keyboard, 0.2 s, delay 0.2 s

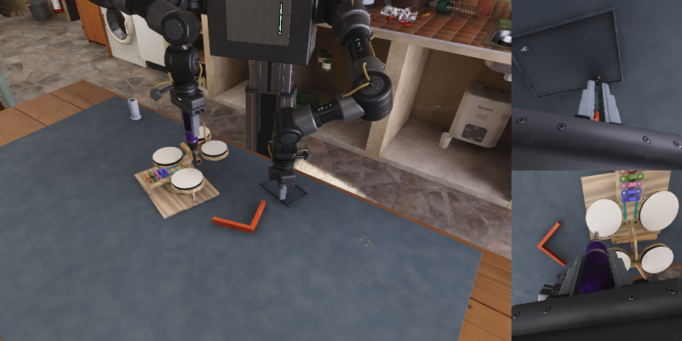R -186 556 897, 0 100 0, -66 0 75, 35. L 89 795 878, 0 100 0, 21 0 -98, 8. Camera 823, 0 62 78, 100 0 0

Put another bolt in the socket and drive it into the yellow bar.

R> x10 L> d8 f4 w1
